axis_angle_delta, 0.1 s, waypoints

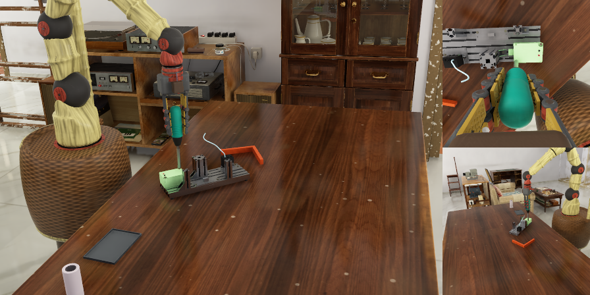R 453 -76 206, -1 0 -100, -75 -67 1, 36. Base. Camera 1085 -1554 809, -29 87 -39, 95 29 -4

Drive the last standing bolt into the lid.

position: -0.1 0.1 0.0; rotation: 0.95 -0.29 0.10 0.3; gripper: 2.6
base: 0.0 -0.1 0.0
